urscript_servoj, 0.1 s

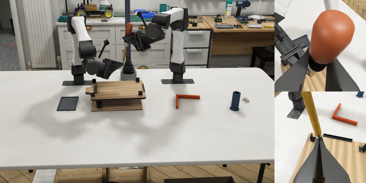R joints 18 6 111 58 22 84, 291 -42 212, -25 89 -37, 92 34 19, 2. L joints 32 2 85 68 28 96, 246 -17 337, -30 -85 -42, -82 46 -34, 29. Camera 1876 -40 835, -90 5 -44, 5 100 0
servoj([0.3117, 0.1131, 1.9340, 1.0079, 0.3771, 1.4587]) # right
rq_move(249) # right
servoj([0.5543, 0.0428, 1.4847, 1.1851, 0.4840, 1.6687]) # left
rq_move(156) # left

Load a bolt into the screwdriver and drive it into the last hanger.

servoj([0.3116, 0.1131, 1.9340, 1.0078, 0.3729, 1.4586]) # right
rq_move(255) # right
servoj([0.5543, 0.0512, 1.4848, 1.1861, 0.4845, 1.6691]) # left
rq_move(191) # left
